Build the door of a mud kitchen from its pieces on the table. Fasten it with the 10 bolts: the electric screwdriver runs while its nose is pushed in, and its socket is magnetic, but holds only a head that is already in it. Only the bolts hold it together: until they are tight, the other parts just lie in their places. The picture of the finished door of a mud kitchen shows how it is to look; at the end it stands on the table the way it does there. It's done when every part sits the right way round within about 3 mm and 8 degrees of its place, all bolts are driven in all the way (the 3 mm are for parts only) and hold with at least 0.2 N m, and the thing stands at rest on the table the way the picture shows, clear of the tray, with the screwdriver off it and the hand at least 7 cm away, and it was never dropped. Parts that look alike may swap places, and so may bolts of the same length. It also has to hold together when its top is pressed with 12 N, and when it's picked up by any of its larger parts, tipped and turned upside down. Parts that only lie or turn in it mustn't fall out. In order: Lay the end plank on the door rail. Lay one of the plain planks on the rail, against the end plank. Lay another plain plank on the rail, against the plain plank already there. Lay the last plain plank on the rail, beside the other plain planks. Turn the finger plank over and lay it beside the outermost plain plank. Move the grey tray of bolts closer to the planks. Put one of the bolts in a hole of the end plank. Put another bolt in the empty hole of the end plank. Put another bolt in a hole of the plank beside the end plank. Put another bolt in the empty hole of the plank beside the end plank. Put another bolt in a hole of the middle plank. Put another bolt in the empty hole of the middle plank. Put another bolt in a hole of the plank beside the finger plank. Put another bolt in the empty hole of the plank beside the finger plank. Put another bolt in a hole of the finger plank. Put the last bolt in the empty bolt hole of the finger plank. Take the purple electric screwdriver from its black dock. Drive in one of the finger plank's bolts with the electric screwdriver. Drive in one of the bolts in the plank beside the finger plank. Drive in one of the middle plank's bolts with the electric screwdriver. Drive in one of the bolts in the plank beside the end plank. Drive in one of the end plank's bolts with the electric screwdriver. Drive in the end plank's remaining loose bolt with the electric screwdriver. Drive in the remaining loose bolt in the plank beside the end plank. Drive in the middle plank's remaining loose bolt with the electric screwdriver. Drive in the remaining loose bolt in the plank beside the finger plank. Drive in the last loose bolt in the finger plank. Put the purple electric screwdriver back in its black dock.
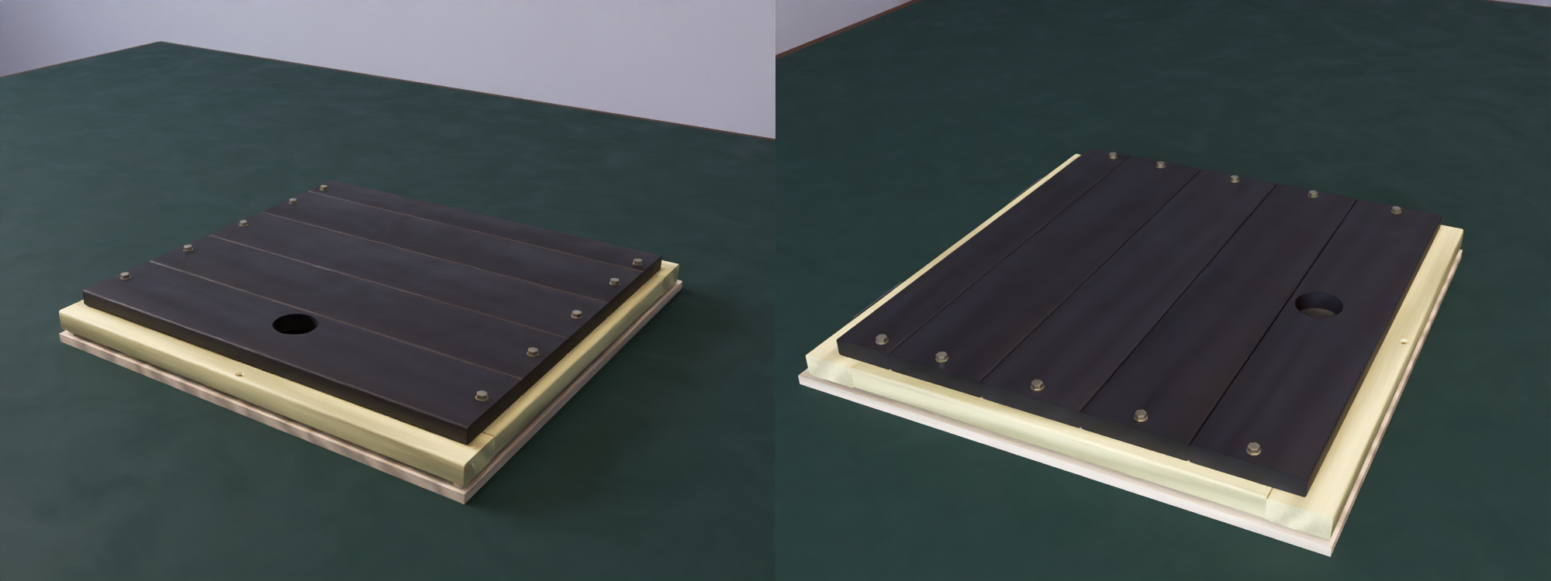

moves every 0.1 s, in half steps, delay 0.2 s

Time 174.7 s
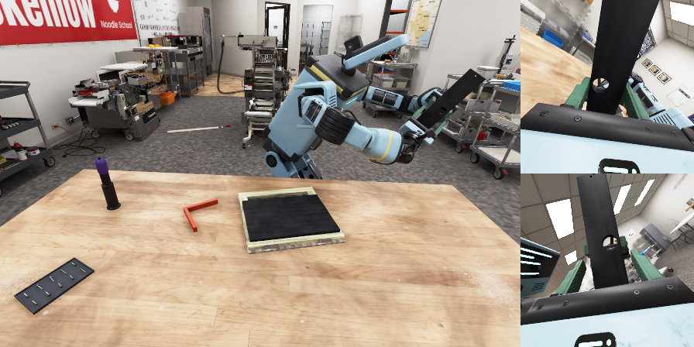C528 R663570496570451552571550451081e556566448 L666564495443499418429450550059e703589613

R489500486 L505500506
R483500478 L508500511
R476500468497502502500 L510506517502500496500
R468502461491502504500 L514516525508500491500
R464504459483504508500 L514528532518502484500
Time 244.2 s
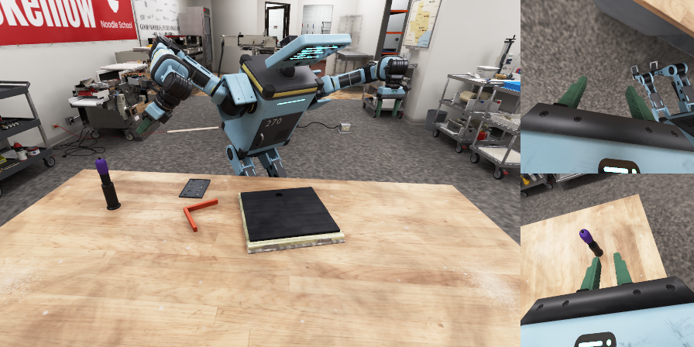C528 R394581477430571505508500600024e404521542 L651589563500600500400500491071e653552639

B517523489
B520527487
B522530485
B523533484
B525535483
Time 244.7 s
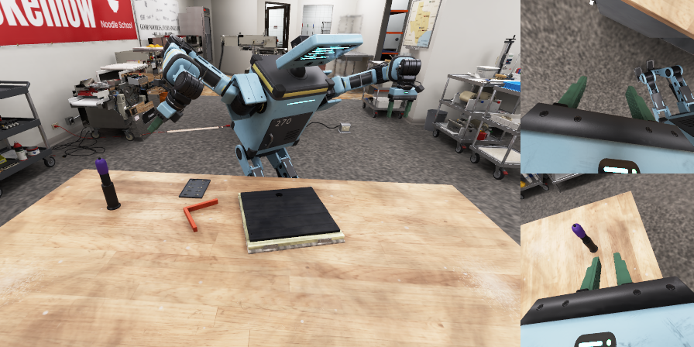C528 R404581481430571508512500599024e415521546 L664590558500600500400500495071e667552634

B526536483
B526536483
B525535483
B524534484
B522531485
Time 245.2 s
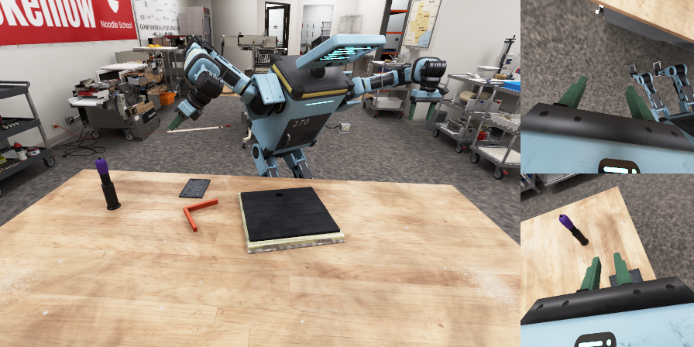C528 R421581488430571513518500598024e435521552 L685590547500600500400500501071e692552623

B520528486
B518525488
B515521490
B511516493
B507511495
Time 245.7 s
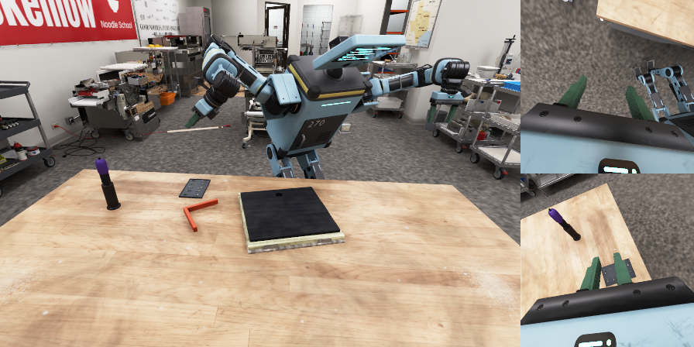C528 R434581493431571516523500597024e453521556 L701590538500600500400500507071e713552613

B504505497
hold
hold
hold
hold
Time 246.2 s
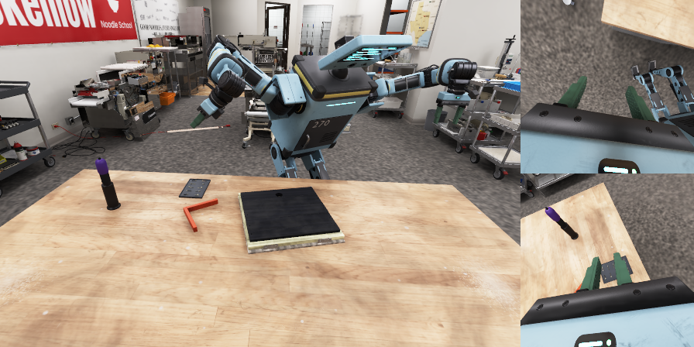C528 R437581494431571517525500597024e459521557 L705590535500600500400500508071e720552610

hold
hold
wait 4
R500502500
R498510501
R497522502
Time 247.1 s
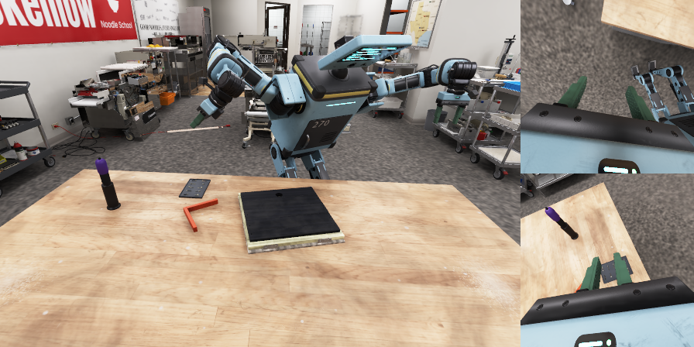C528 R437581494431571517525500597024e458521557 L705590536500600500400500508071e720552610

R497538502
R497554500
R497572500
R497586500
R498596501
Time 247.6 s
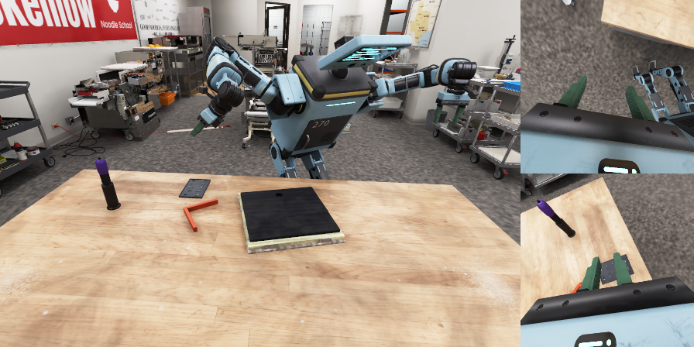C528 R436591494431571517525500597024e457523555 L705590536500600500400500508071e720552610

R501600502
R501602502e478542454
R500600500
R500596500
R502592499
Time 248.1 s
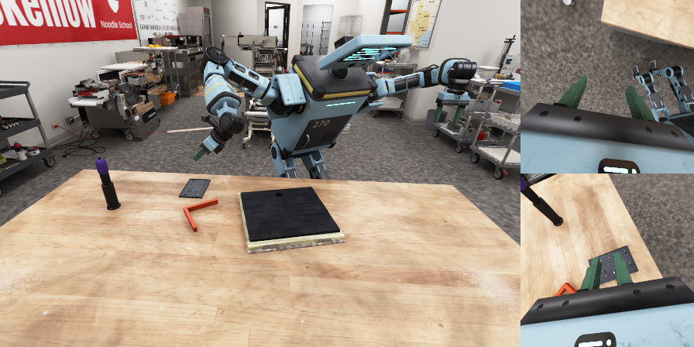C528 R436617494431571517525500597024e452531544 L705590536500600500400500508071e720552610

R502582499
R502570499
R501554502
R501540502
R500526500
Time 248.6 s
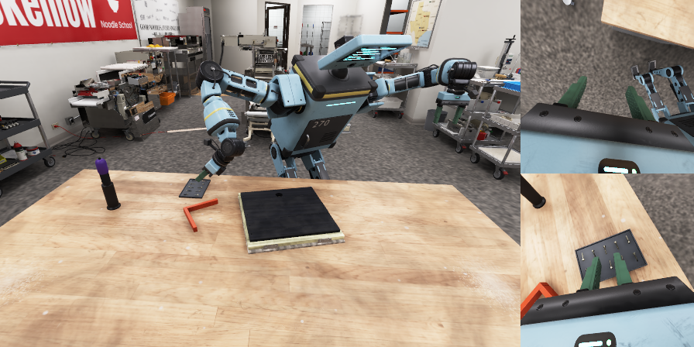C528 R436640494431571517525500597024e449543531 L705590536500600500400500508071e720552610

R500514500500502500500
R500506500
hold
hold
hold
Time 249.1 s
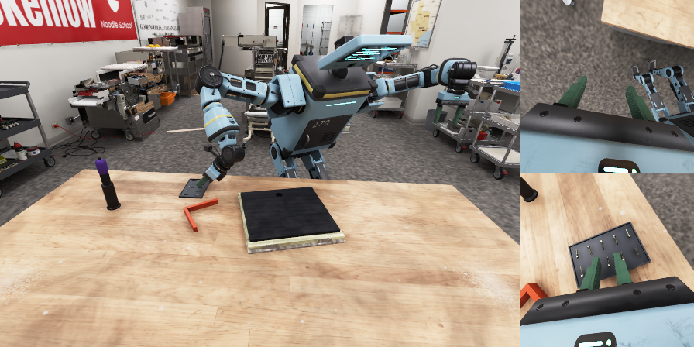C528 R436645494432571518525500597024e448547527 L705590536500600500400500508071e720552610

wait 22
R500500500500500500489
R500502500500496500500
R500506500500492500500
R500508500500490500500
R502510499500490500500
R499510498500492500500
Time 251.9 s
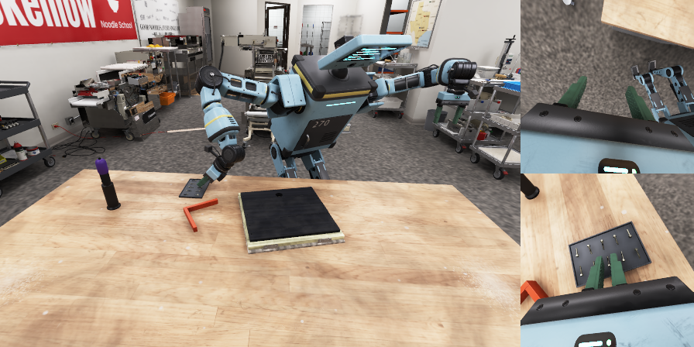C528 R436646494431571515522500598013e448547527 L705590536500600500400500508071e720552610

R498510501
R498510501
R500510500
R502508499
R502508499
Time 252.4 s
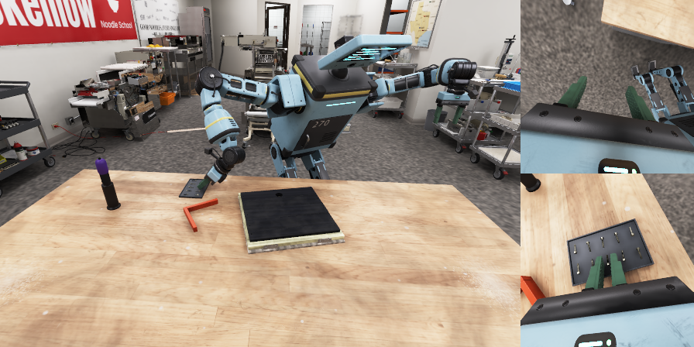C528 R436648494430571512517500599013e448548527 L705590536500600500400500508071e720552610

R500500500
hold
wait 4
R499500498500500500487
hold
hold
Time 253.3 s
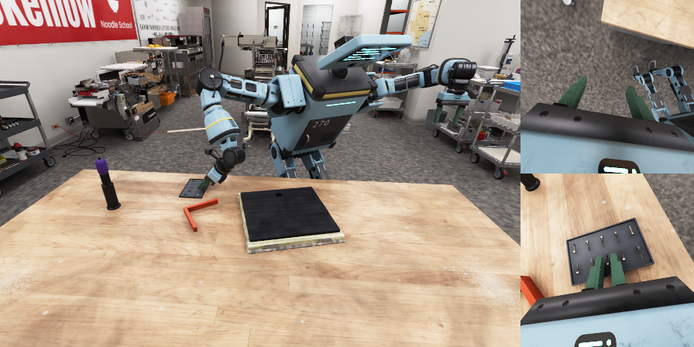C528 R436649494430571512517500598013e448548526 L705590536500600500400500508071e720552610

hold
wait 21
R500494500
R502486499
R503476498499500498500
R506466491499500496500
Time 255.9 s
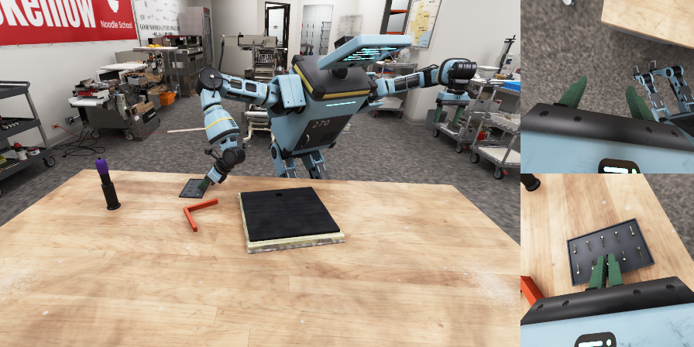C528 R436648494430571512517500599006e448548526 L705590536500600500400500508071e720552610

R511458482500500490500
R522458469500500483500
R531462454498500477500
R537466442497500472500
R542476433496498465500
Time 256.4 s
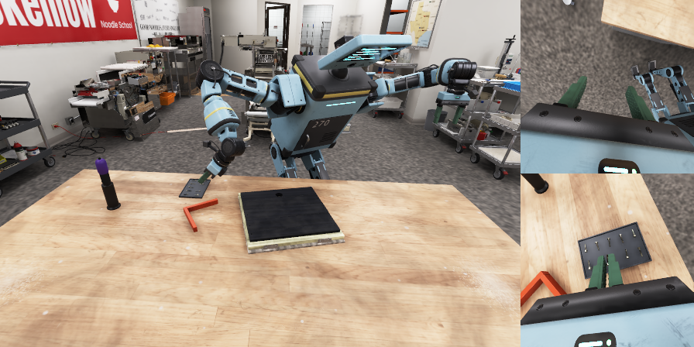C528 R439639490436576512517499599006e449542531 L705590536500600500400500508071e720552610

R549484428495498461500
R552488426495498461500e492534489
R551488424495498461500
R552490423495498461500
R552490423495498461500
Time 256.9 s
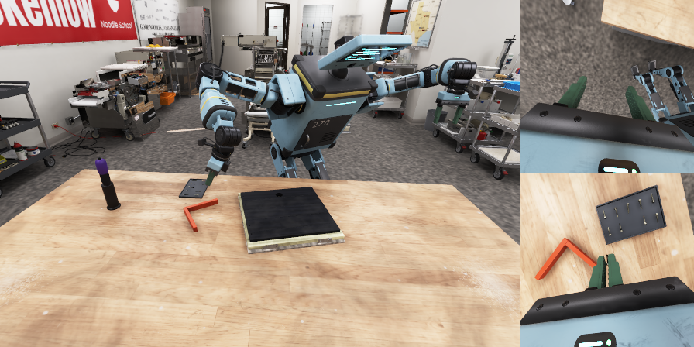C528 R451633472463593508516497599006e448546531 L705590536500600500400500508071e720552610

R553492425494498462500
R553496425494498462500
R553498425494498462500
R552498423494500462500
R553500425494500462500
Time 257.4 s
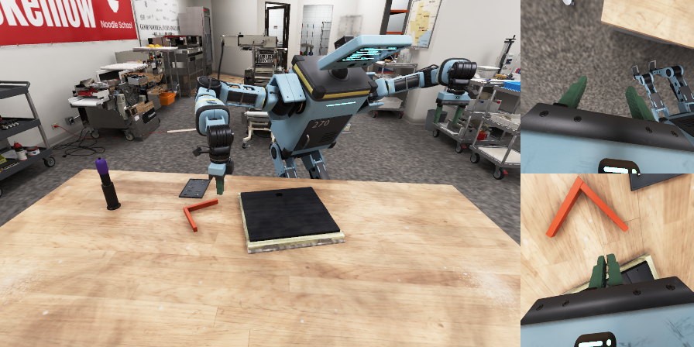C528 R466630451499600504513496599006e448557522 L705590536500600500400500508071e720552610

R553502425494498462500
R552502426494498462500
R550504427494498462500
R547508429492500463500
R542514436493500468500e541542449
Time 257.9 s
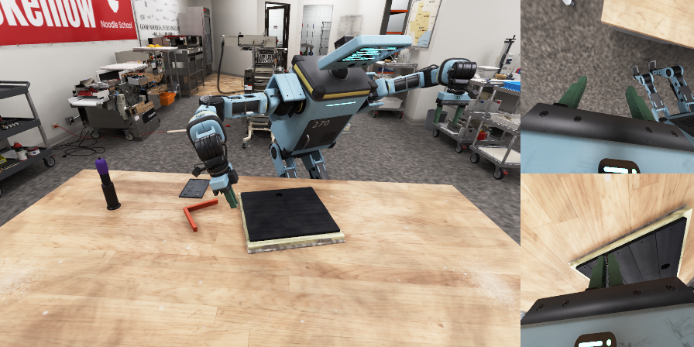C528 R480630431534594499510497599006e453571507 L705590536500600500400500508071e720552610

R534520449495500474500
R527522460496500481500
R516524475496500488500
R509522486498500494500
R504518495
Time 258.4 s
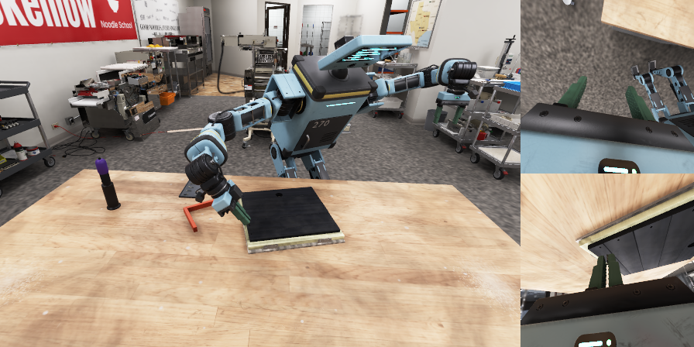C528 R491634415559580496509499600006e464583494 L705590536500600500400500508071e720552610

R502512499
R498506501500500500500
hold
hold
hold
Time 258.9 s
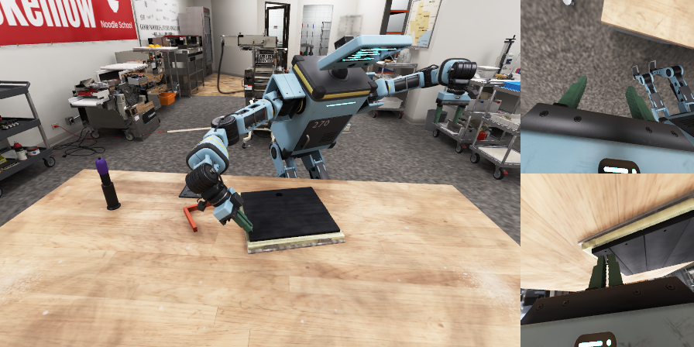C528 R492638413561579495508500600006e467586492 L705590536500600500400500508071e720552610

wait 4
R499502498
R498506497
R499508496
R500510497
R500510500
R500510500
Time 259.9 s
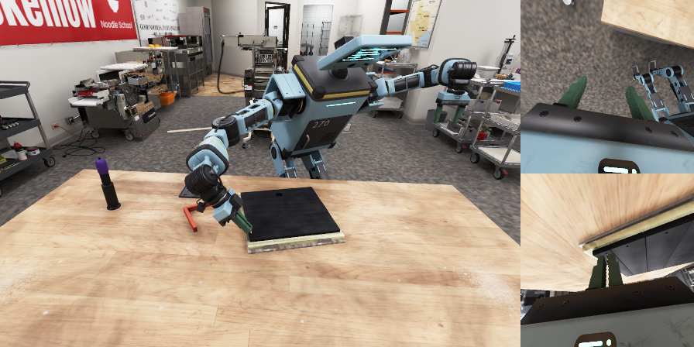C528 R491639413562579495508500600006e468586491 L705590536500600500400500508071e720552610

hold
hold
hold
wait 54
R498500501500500500515
R498500501500500500509
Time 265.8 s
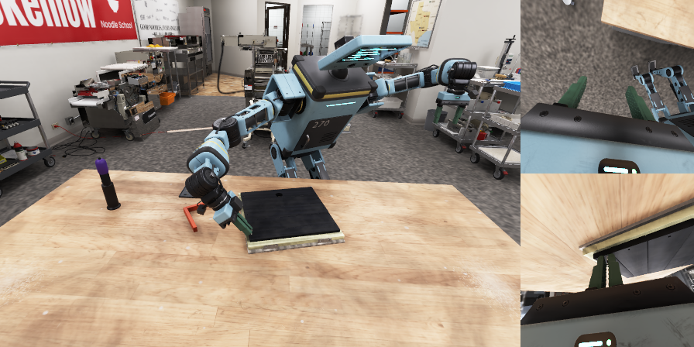C528 R492641413562579495508500600006e468587491 L705590536500600500400500508071e720552610

R500500500
hold
R502498499
R500492500
R500484500
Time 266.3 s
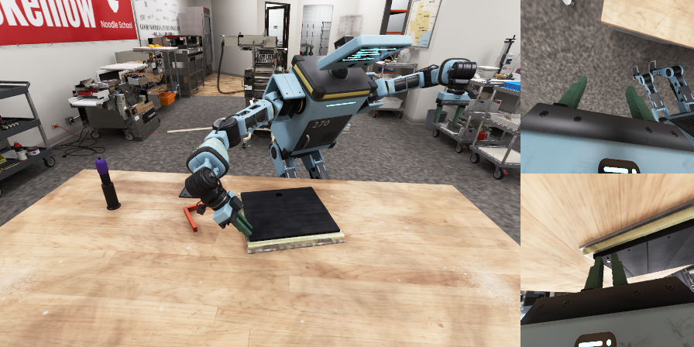C528 R491641413562579495508500600015e468587491 L705590536500600500400500508071e720552610

R497474500
R500468500
R501464502
R501466502
R500472500
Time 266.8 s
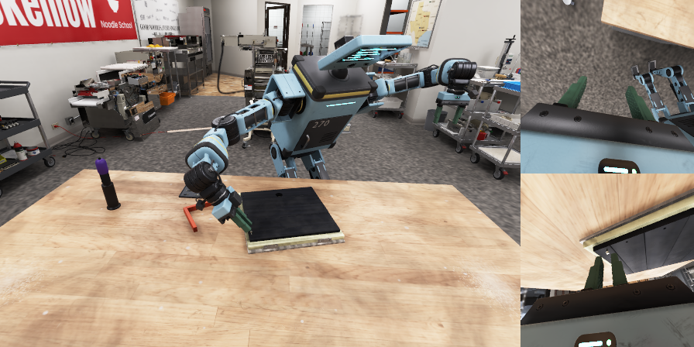C528 R491636413562579495508500600015e467585492 L705590536500600500400500508071e720552610

R500484500
R500494500
hold
R500500500
hold
